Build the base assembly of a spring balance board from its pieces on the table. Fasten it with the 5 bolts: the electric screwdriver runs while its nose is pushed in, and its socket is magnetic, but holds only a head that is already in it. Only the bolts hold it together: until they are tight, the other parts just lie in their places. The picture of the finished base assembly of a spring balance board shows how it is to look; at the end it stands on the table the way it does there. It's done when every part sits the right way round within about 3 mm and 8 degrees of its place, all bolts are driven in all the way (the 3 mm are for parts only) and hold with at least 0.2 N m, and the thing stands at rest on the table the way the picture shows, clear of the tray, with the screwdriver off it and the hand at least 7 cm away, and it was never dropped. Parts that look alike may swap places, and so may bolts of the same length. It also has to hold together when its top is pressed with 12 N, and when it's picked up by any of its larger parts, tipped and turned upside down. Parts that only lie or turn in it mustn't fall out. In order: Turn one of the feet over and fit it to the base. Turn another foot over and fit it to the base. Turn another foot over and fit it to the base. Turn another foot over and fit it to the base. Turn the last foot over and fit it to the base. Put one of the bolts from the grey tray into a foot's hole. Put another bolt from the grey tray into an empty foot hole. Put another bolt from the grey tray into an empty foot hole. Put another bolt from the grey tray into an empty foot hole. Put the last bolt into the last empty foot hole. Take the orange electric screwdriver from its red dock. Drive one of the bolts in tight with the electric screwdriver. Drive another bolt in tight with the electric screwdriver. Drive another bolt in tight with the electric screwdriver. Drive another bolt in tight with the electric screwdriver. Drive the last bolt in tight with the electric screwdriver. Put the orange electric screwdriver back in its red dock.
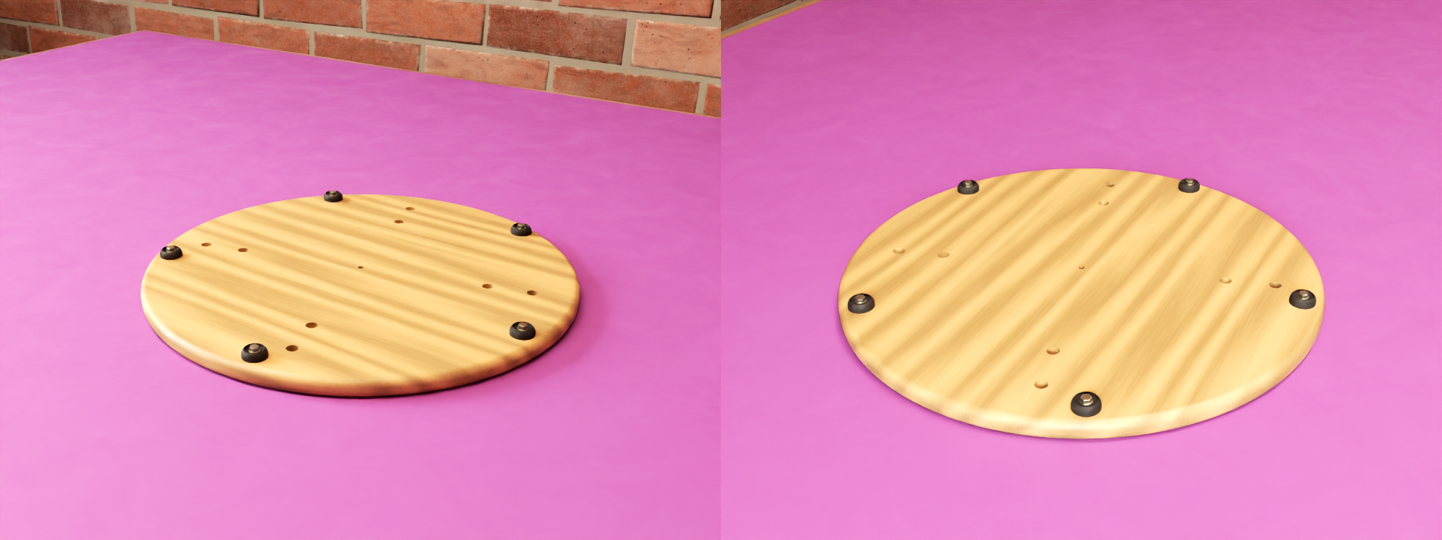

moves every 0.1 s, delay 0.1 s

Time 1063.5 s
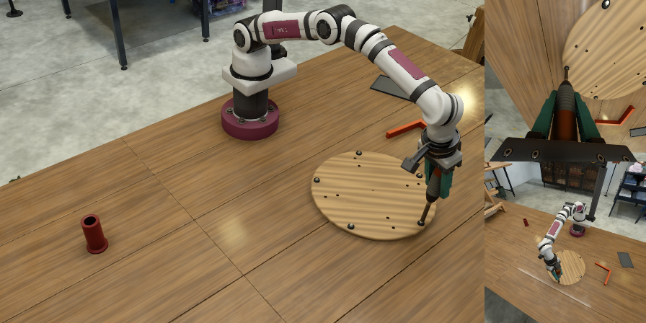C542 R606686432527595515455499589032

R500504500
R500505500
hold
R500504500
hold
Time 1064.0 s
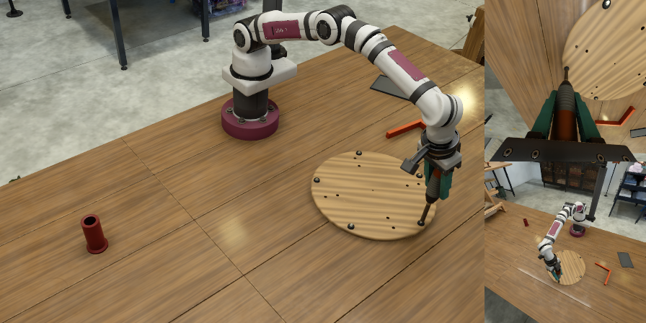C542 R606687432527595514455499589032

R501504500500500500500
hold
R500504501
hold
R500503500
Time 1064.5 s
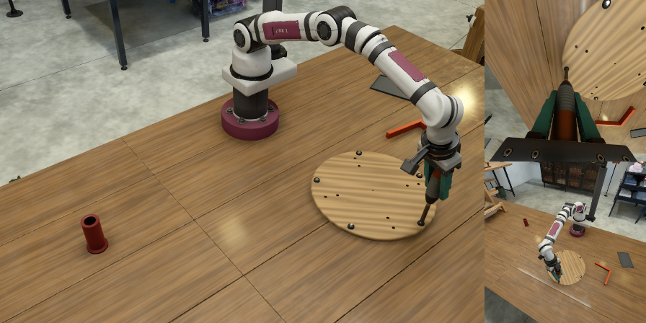C542 R606687432527595514455499589032

hold
hold
R500504500
hold
hold
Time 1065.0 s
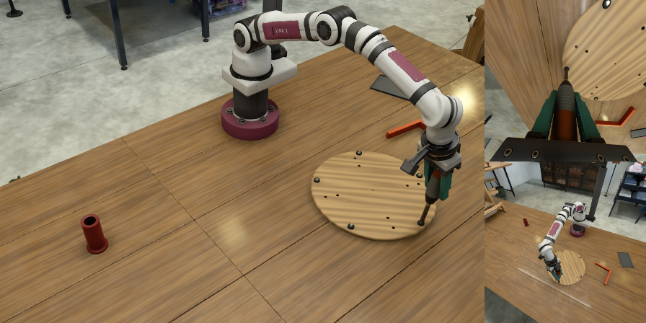C542 R606687432527595515455499589032

hold
hold
hold
hold
hold
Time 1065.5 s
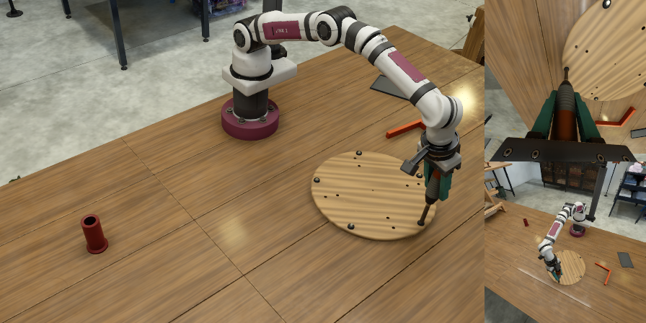C542 R606687432527595515455499589032

R500504500
hold
hold
hold
hold
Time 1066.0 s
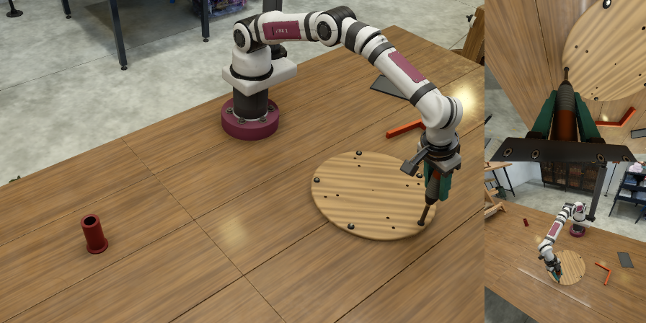C542 R606688432527595515455499589032

hold
hold
hold
hold
R500504500
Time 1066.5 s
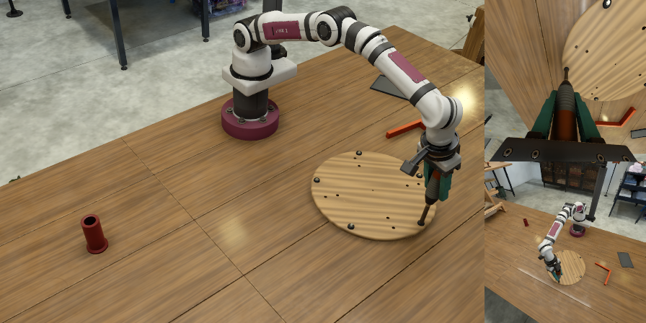C542 R606688432527595515455499589032

hold
hold
hold
hold
hold
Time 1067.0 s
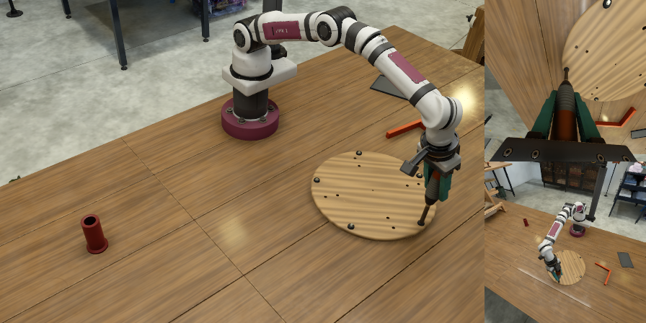C542 R606688432527595515455499589032

R500504500
hold
hold
R500504500
hold
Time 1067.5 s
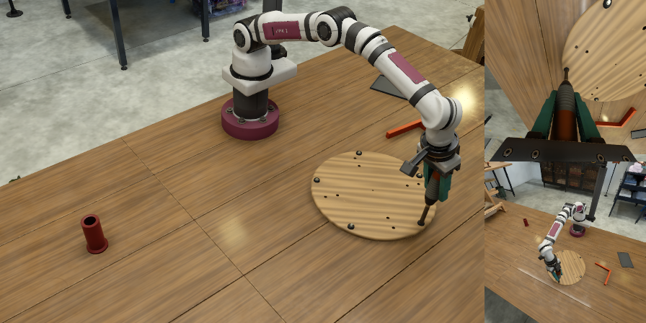C542 R606688432527595514455499589032

R501504500
hold
hold
hold
hold
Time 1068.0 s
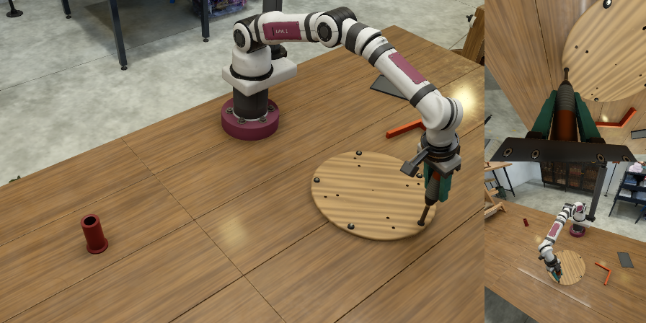C542 R606688432527595515455499589032

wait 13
R500502500
R500500500
R500499500
R500499500
R499499500
R499500499501500499500
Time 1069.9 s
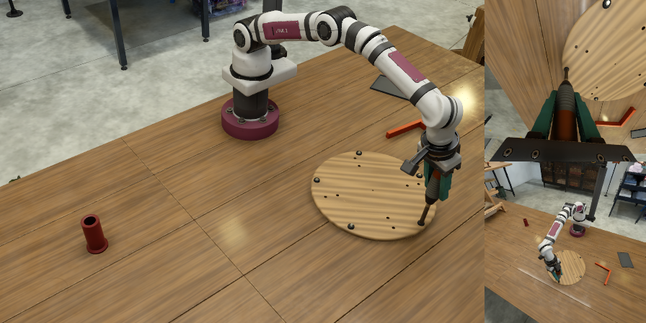C542 R606687432527595514455499589032

R498499498502500498500
R497499497502500496500
R496499496503500495500
R495499495503500495500
R495500496504500494500
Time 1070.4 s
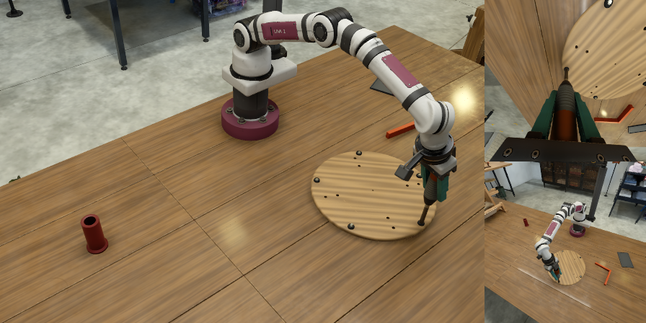C542 R604687431533593519455498589032

R494500496504500494500
R494500495505500494500
R494501495505500494500
R493501495505501493500
R493501496505501493500
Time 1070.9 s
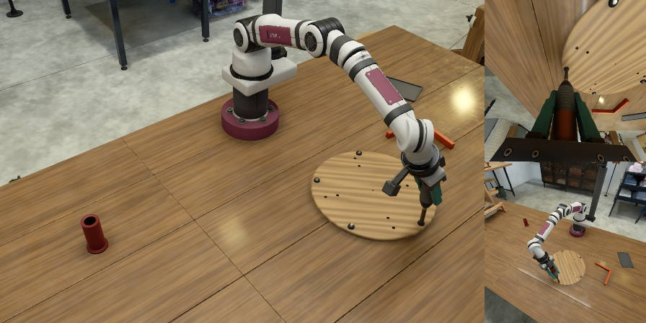C542 R601688429544586527454496589032

R495501496505500494500
R496501497504500495500
R497499498503500496500
R499497500501500499500
R500494500
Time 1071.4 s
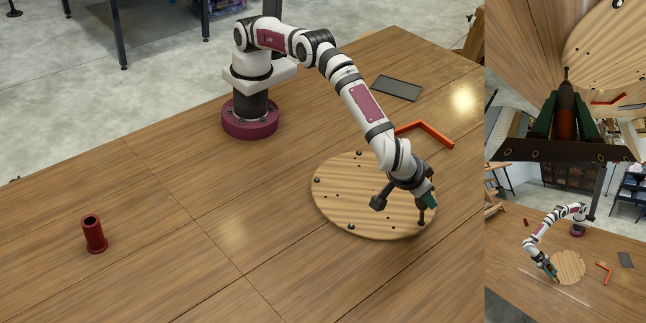C542 R599688427553578533454494589032

R500493500
R500494499
R500497500
hold
hold
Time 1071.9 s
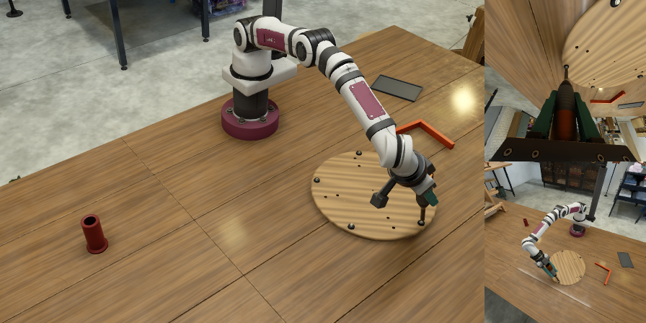C542 R599686427553578533454494589032

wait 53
R498498500
R496497500499501500500
R493495500499503502500
R488495500498505503500
R483494501497507504500
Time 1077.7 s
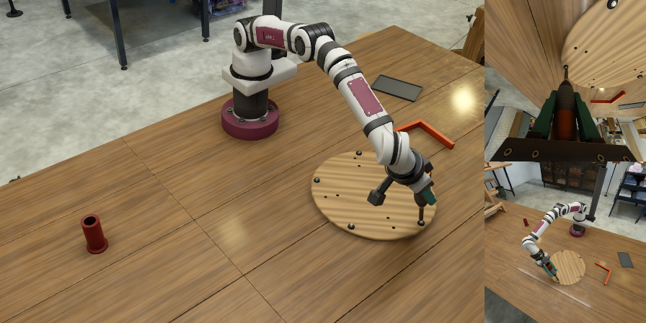C542 R597684427553579530457494590032

R478494502497509506500
R473494503497511507500
R470494503496512508500
R469493502496513510500
R468493501497514510500
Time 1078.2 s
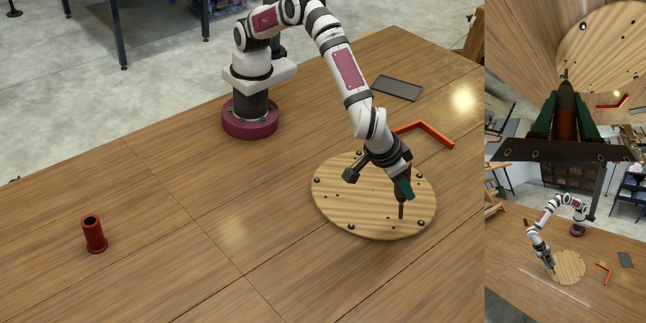C542 R585682429549586516474497596032

R468495500498515510500
R468496499498514510500
R472497498498512510500
R478499498499510508500
R486500499500507505500
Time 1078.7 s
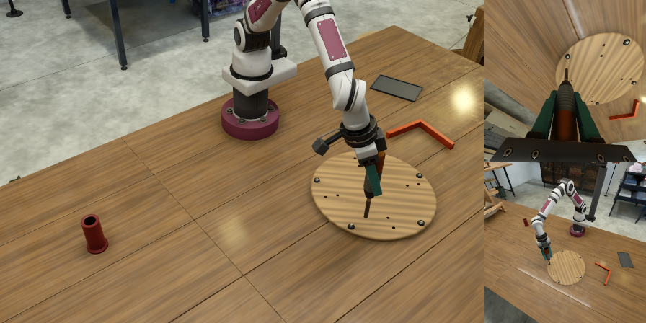C542 R569680429536593501499499600032

R492501499500503503500
hold
hold
hold
hold
hold
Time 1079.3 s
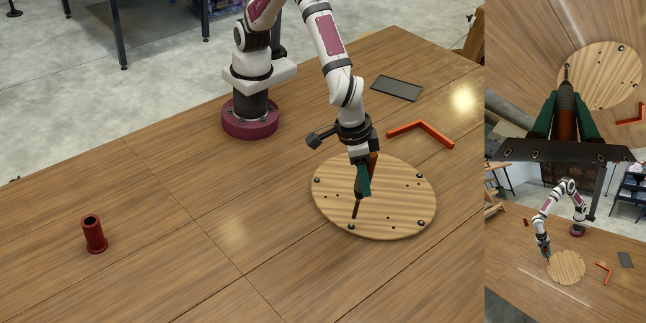C542 R565680429531595499506500600032

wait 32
R500501500
R500504500
R500505500
R500505501
R500504501
R499504500
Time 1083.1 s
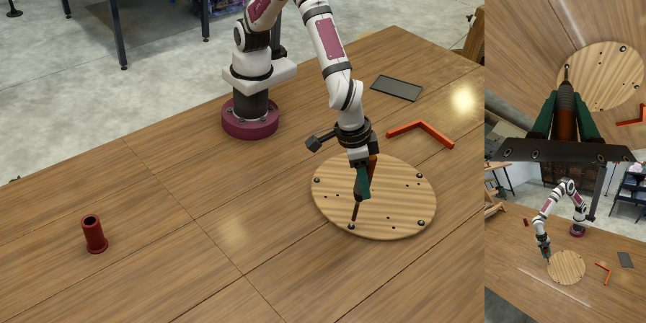C542 R565682429531595499506500600032

R499504500
R500504500
R500503500
R500502500
R499502500
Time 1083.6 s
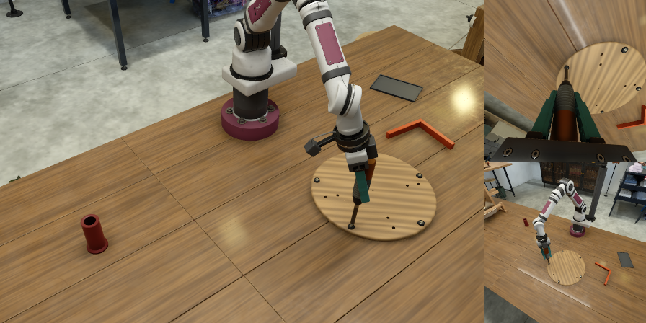C542 R565685429531595499506500600032

R500502500
R500501500
R500501500
R500502500
hold
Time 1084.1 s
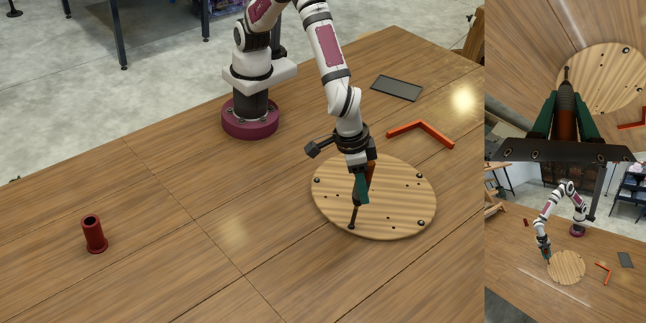C542 R565686429531595499506500600032

R500502500
R500503500
R500504500
R500504501
hold
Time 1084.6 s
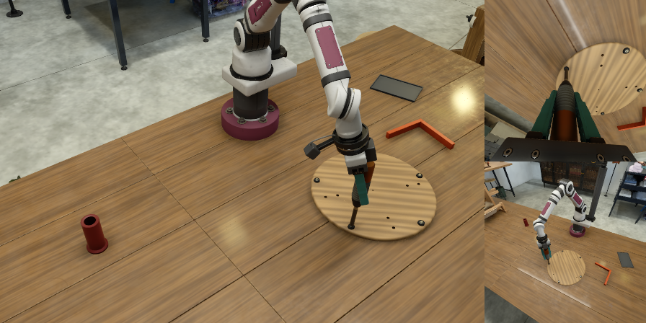C542 R564687429531595499506499600032

R500503500
hold
hold
R500503500
hold
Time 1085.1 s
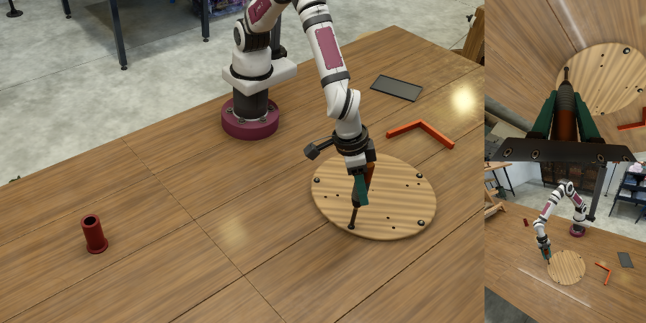C542 R564687429531595499506499600032

hold
R500503500
hold
hold
hold
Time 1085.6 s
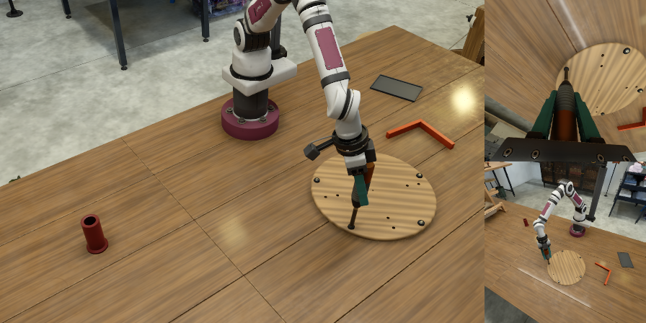C542 R564687429531595499506499600032

hold
R500503500
hold
R500504500
hold
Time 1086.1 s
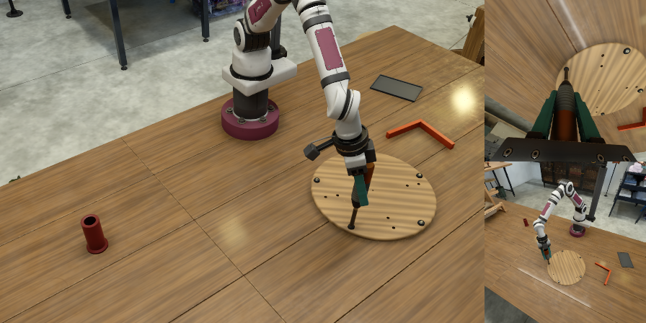C542 R564688429531595499506499600032

hold
hold
hold
hold
hold
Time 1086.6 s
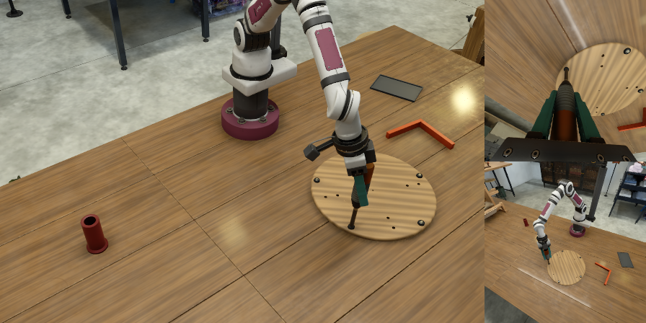C542 R564688429531595499506499600032

hold
hold
R500503500
hold
R500503500
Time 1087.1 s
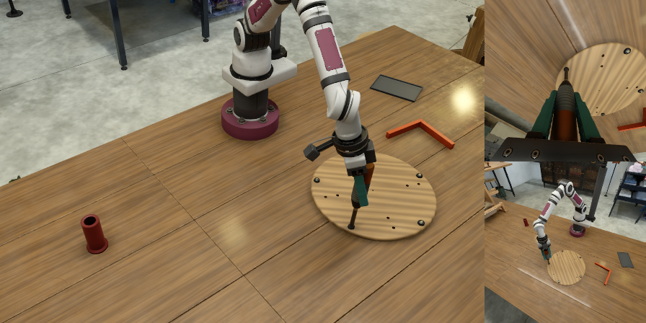C542 R564688429531595499506499600032

hold
R500504500
hold
hold
hold
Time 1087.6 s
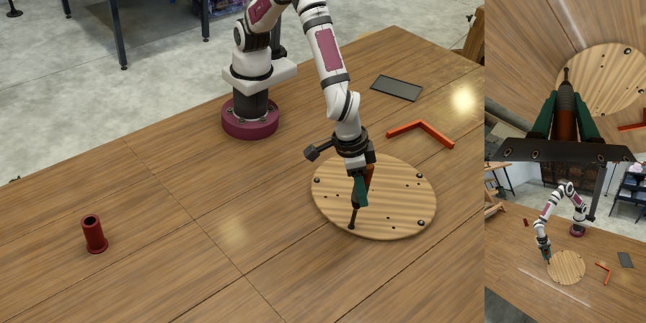C542 R564688429531595499506499600032

hold
hold
hold
R500503500500501500500
R500504500
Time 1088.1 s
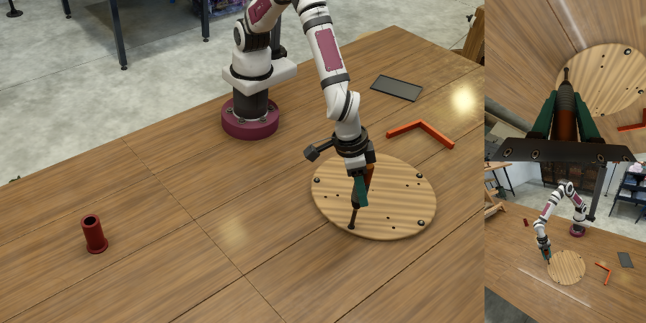C542 R564688429531595499505499600032

hold
hold
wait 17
R501501500
R501499500
R500498501
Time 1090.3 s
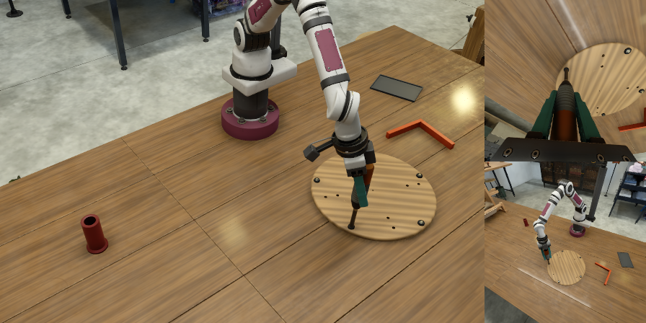C542 R564688429531595499506499600032

R500498501
R499499500500500499500
R498499499502500498500
R498499498503500497500
R497499497503500497500
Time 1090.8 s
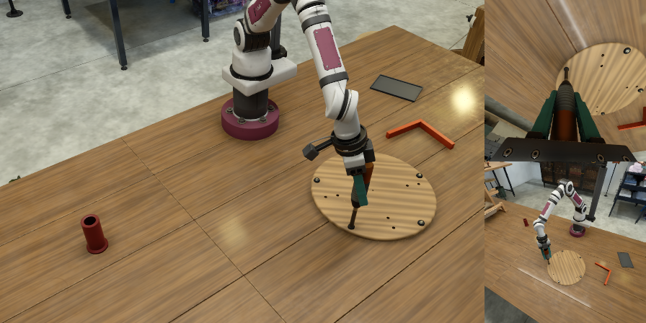C542 R564687429532595499506499600032

R496499497503500496500
R495499496504500495500
R494499496504500494500
R494500495505500494500
R493500495505501494500
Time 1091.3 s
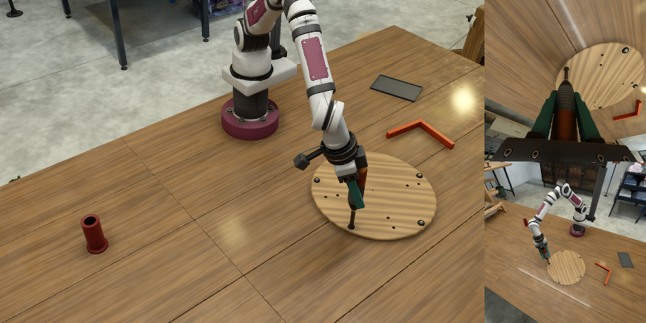C542 R562687427541591506505491599032

R493501495505501494500
R493501495505500494500
R493501495504500494500
R494500496504501494500
R496499496504500495500
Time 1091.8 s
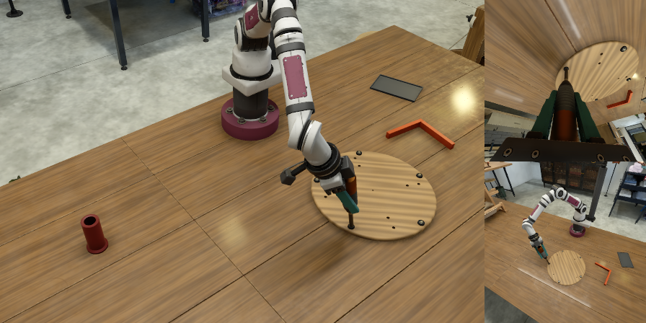C542 R559688425553584515503481598032

R498498498
R499496500
R500494500
R500493500
R500495500500500499500
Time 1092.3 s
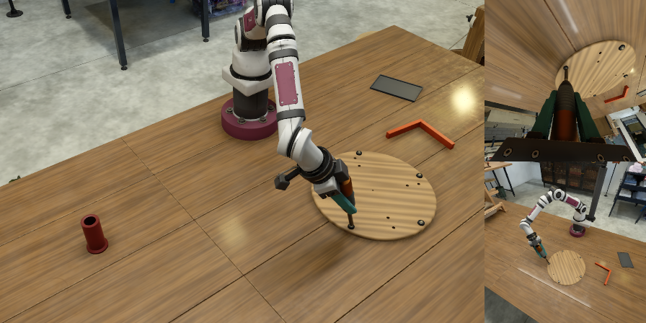C542 R557686424557581518502477597032

hold
hold
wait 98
R500499500
R499497500
R497494500500501500500
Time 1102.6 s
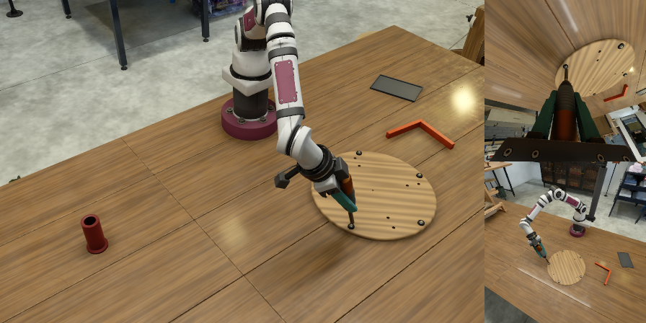C542 R557686424557580517502477597032

R488490500500504501500
R477485500499507502500
R464482500499510502500
R455482500499512503500
R451484498499513503500
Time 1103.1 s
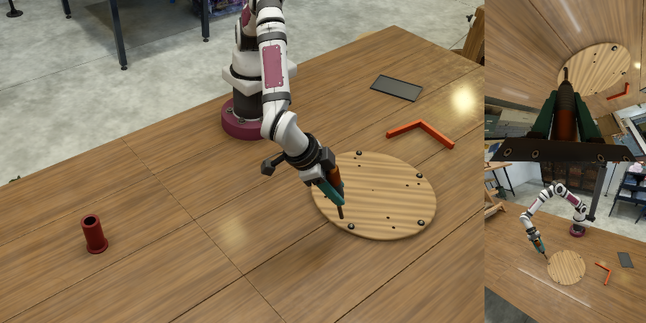C542 R548680424557581510513479597032

R451486497499514504500
R451488498499514504500
R450488499499514504500
R450488499500514504500
R450489498500514504500
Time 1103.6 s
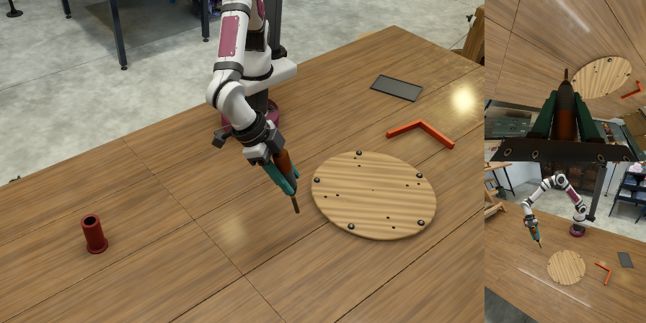C542 R522672424553584494538483591032

R450491498500514505500
R450492498500514505500
R450492498500515504500
R451492497500515504500
R451493496500514505500
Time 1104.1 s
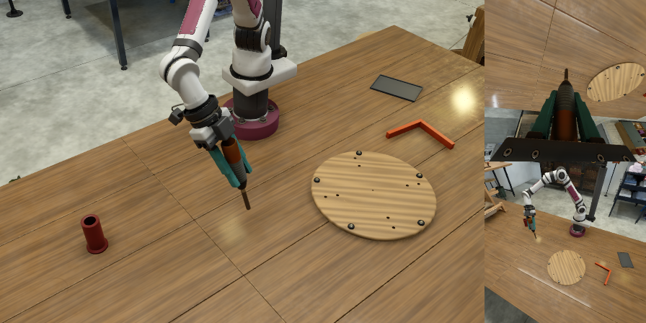C542 R496668424544588481561486578032

R451493496500514505500
R451494496500515504500
R451495496501515504500
R450495496501514504500
R449495496501514504500
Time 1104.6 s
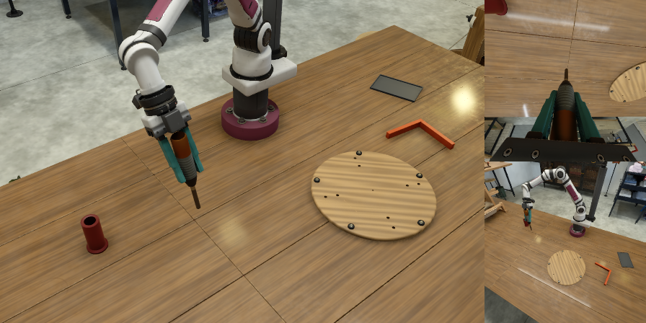C542 R470664423532591472580490559032

R448496495501515504500
R448496494501515505500
R448497494502515505500
R448498494502515504500
R449500494501514504500
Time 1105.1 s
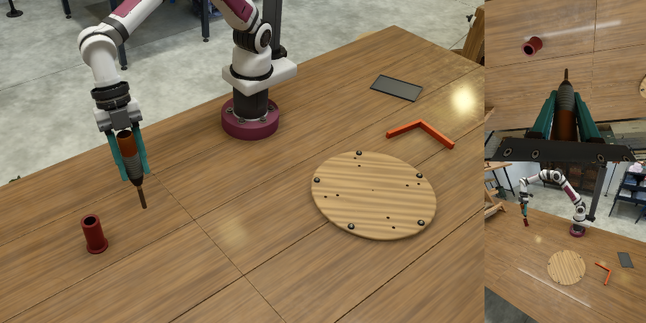C542 R441662421516593468594495533032

R450503494501514504500
R454510495502513503500
R462519496502510503500
R476533497500506502500
R491543498
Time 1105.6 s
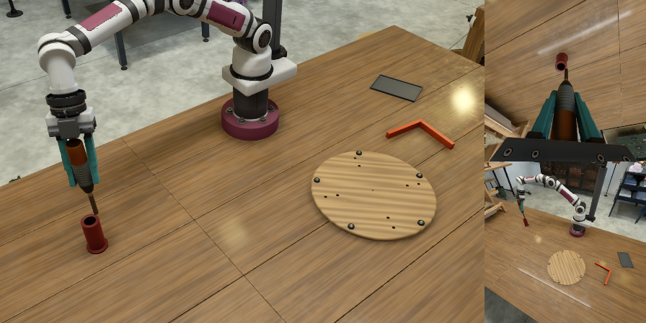C542 R420667419506595470599498514032

R498545500500501501500
R499539501
R500529501
R499517501
R499508500
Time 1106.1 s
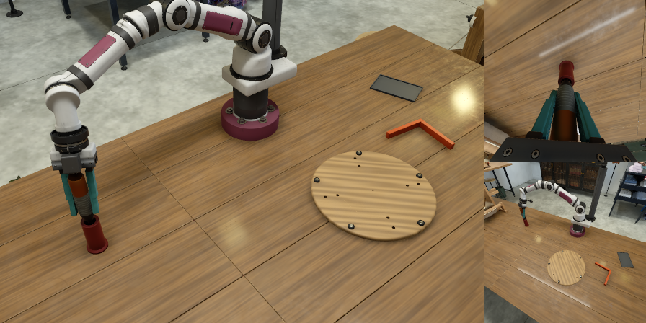C542 R417687418504595469599499512032

R500503500
R500502500
hold
hold
hold
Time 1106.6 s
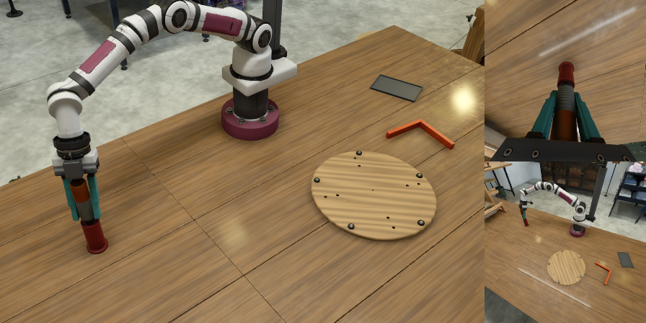C542 R417690418504595469599499512032

hold
hold
hold
hold
R499500500500500500520
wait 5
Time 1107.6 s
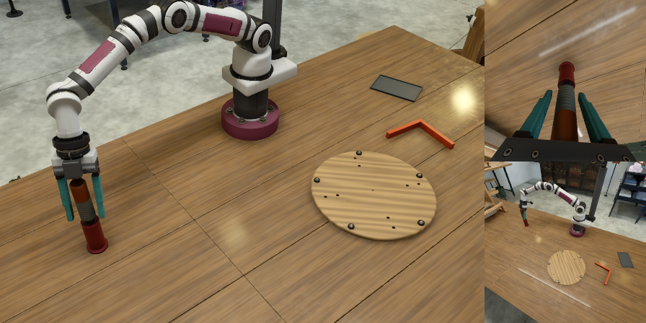C542 R417690418504595469599499512052

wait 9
R500500500500500500506
R500498500
R501494500
R501484500
R500473501
R500461501
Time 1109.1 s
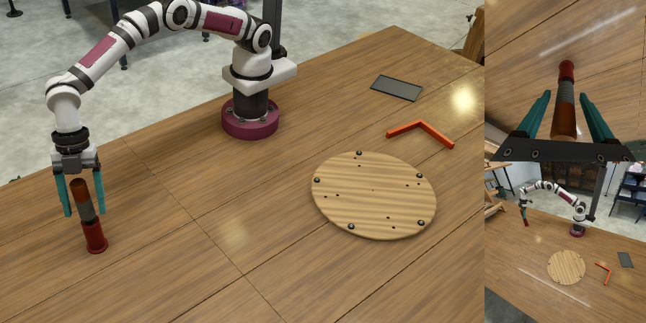C542 R417685418504595469599499511058

R501452499
R501454499
R501462499
R500475500
R500488500
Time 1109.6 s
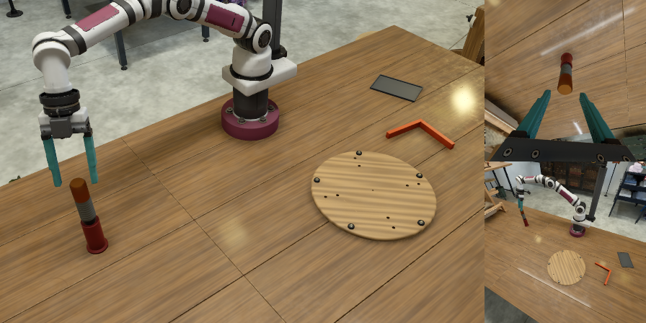C542 R418662418504595469599499511058

R500496500
hold
hold
hold
hold
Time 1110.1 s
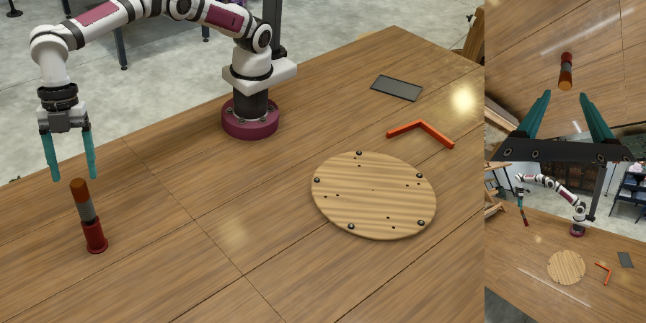C542 R418661418504595469599499511058

hold
hold
hold
hold
hold
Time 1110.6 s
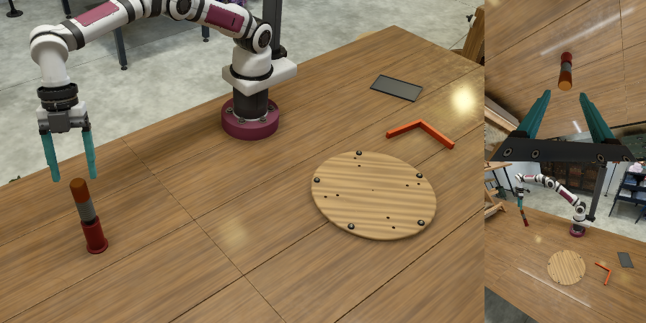C542 R418661418504595469599499511058

done
